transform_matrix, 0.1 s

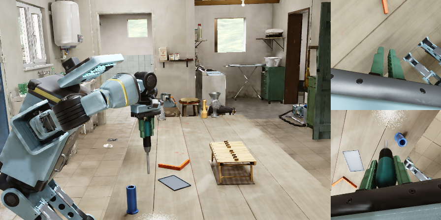R 495 -306 1080, 0 -1 -100, -75 -66 1, 31. L 468 252 960, 0 -34 -94, -77 -60 22, 10. Base. Camera 597 -1493 1416, -2 98 -20, 100 2 -3
right matrix: 0.657 -0.754 -0.003 0.495 -0.754 -0.657 -0.007 -0.306 0.003 0.007 -1.000 1.080; gripper: 0.031
left matrix: 0.643 -0.766 0.002 0.468 -0.721 -0.605 -0.339 0.252 0.260 0.216 -0.941 0.960; gripper: 0.010
base: 0.000 0.000 0.000

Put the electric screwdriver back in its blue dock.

right matrix: 0.657 -0.753 -0.004 0.496 -0.753 -0.657 -0.009 -0.304 0.004 0.009 -1.000 1.081; gripper: 0.000
left matrix: 0.644 -0.765 0.000 0.470 -0.719 -0.606 -0.341 0.254 0.261 0.219 -0.940 0.959
base: -0.013 -0.008 0.000
